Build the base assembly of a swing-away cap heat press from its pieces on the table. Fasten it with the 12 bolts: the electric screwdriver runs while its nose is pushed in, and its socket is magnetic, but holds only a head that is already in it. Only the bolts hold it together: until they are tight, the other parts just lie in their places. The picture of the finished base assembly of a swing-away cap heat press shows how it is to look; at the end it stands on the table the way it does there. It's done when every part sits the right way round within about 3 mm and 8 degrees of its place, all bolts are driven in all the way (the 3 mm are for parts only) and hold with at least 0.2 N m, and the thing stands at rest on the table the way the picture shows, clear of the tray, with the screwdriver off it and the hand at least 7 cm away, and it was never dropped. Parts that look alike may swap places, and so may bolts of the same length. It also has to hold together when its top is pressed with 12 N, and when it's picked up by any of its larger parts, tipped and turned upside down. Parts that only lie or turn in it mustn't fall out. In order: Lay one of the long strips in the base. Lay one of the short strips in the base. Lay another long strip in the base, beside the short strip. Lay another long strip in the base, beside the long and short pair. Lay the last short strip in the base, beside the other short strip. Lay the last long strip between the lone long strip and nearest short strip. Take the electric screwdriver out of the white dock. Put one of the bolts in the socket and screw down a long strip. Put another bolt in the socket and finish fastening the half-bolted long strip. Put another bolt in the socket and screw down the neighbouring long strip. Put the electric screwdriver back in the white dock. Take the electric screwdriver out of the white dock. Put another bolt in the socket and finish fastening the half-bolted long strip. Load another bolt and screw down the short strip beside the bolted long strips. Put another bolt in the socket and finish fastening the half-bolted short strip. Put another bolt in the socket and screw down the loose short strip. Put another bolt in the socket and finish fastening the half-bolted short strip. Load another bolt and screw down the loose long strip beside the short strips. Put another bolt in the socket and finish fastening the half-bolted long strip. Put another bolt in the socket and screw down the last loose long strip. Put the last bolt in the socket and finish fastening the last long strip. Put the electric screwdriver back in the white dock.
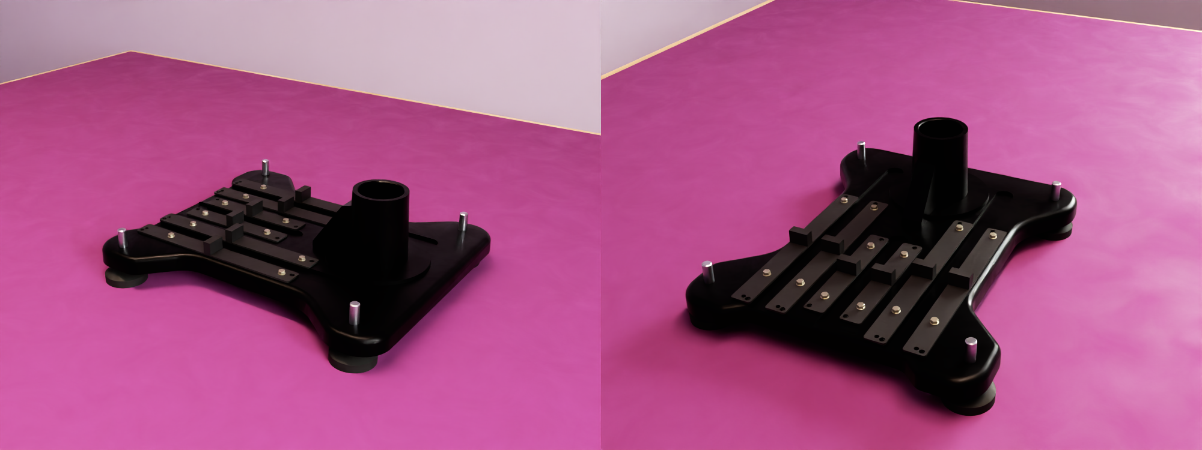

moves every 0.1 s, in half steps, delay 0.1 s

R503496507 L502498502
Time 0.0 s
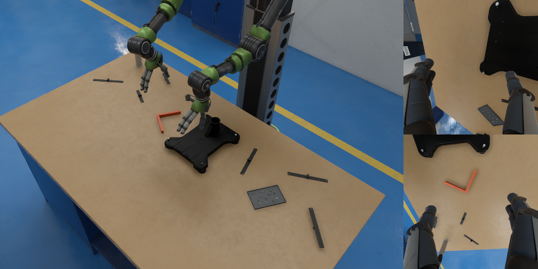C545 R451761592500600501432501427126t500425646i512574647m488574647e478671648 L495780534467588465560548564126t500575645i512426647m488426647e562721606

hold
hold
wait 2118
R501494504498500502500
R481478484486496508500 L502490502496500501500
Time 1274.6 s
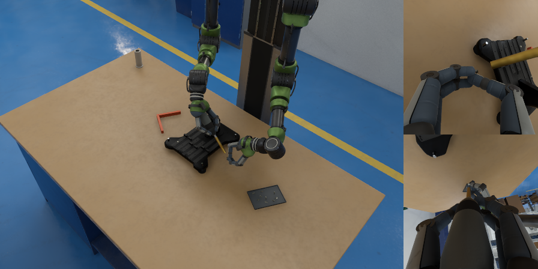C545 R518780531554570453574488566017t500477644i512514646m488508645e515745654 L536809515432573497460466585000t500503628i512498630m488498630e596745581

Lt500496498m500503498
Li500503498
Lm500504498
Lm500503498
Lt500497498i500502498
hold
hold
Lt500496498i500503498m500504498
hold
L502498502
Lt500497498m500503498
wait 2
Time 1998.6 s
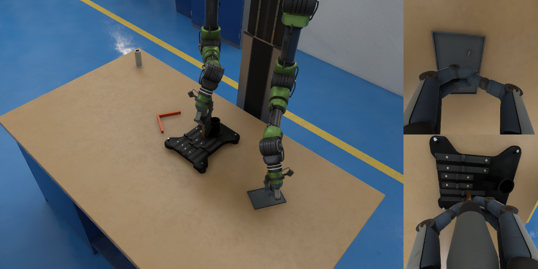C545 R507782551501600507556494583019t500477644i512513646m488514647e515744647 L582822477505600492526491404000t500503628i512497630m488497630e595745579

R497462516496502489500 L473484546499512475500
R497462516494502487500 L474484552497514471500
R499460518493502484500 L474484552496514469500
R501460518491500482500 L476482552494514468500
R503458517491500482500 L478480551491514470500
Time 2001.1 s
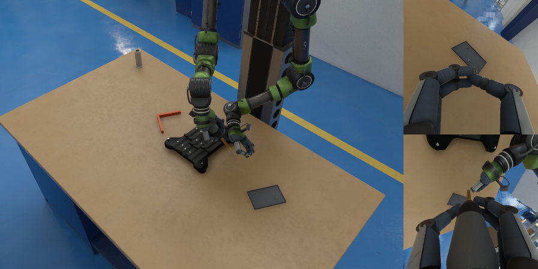C545 R523760505549585518547456577019t500477644i512513646m488514647e510722593 L558804514549548427439459432000t500503628i512497630m488497630e615742583

R532504473505502497500 L461480482474526487500
R525510488 L464478473472522487500
R519516496 L468476465472518488500
R516518503500500500500 L475478463474514489500
R513516505 L482480466477510492500
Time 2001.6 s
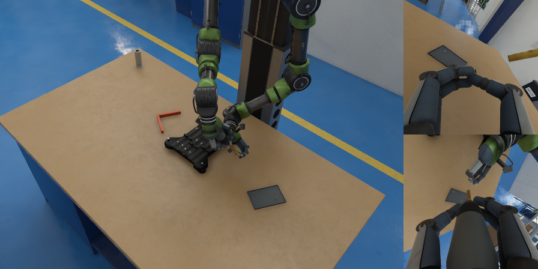C545 R529762498552583521547452574019t500477644i512513646m488514647e512715586 L549799509538527412424454453000t500503628i512497630m488497630e611743582

R509510506 L490486478485506495500
hold
L500496500496502499500
L500498502
hold
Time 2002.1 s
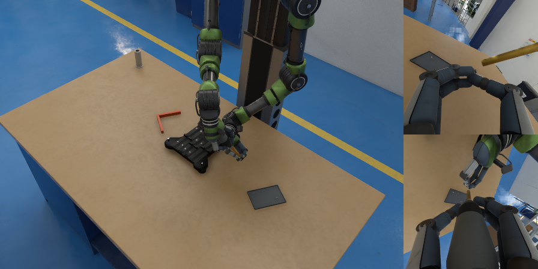C545 R531764498552583521547452574019t500477644i512513646m488514647e513715586 L547796504535516408421453462000t500503628i512497630m488497630e608744583

hold
hold
hold
hold
hold
hold
hold
hold
hold
hold
hold
hold
hold
hold
hold
hold
hold
hold
hold
hold
hold
hold
hold
hold
hold
hold
hold
hold
hold
hold
hold
hold
hold
hold
hold
hold
hold
hold
hold
hold
hold
hold
hold
hold
hold
hold
hold
hold
hold
hold
hold
hold
hold
hold
hold
hold
hold
hold
hold
hold
Rm500480491
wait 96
R497498504
R497502506498496500500
R497506507496494499500
R496506509494492499500
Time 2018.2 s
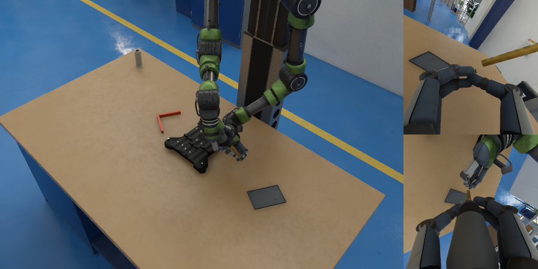C545 R531765498551583521546452574019t500477644i512513646m488514647e513715586 L547796504535516408420453462000t500503628i512497630m488497630e607744583

R496504511492492499500
R496504511492490499500
R496504509
R499502506 L499496504
R499500504498498500500
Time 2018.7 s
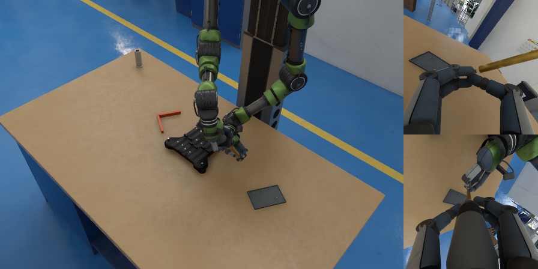C545 R530767500551583521541455579019t500477644i512513646m488514647e512718589 L547796504535516408420453462000t500503628i512497630m488497630e607744583

hold
hold
hold
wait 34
R501494504
R503494505
